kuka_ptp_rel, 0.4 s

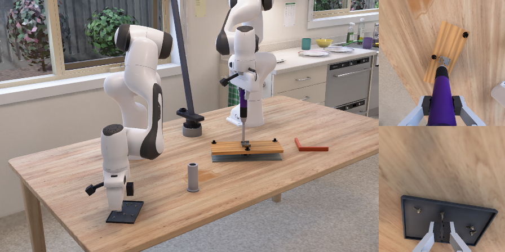R joints -8 36 -25 124 34 27 -116, 503 -682 29, 0 0 -100, -83 55 0, 3. L joints 27 -4 21 130 2 54 -59, 402 -17 289, 0 0 -100, -97 26 0, 30. Camera 1762 -1279 768, -77 55 -31, 59 81 -2

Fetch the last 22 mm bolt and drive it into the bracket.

R: PTP_REL {A1 1.82, A2 1.56, A3 -1.82, A4 -1.16, A5 2.86, A6 0.89, A7 12.19}
R: GRIP(6.6)
L: PTP_REL {A1 0.05, A2 0.48, A3 0.10, A4 0.54, A5 -0.18, A6 -1.00, A7 0.23}
L: GRIP(0.0)
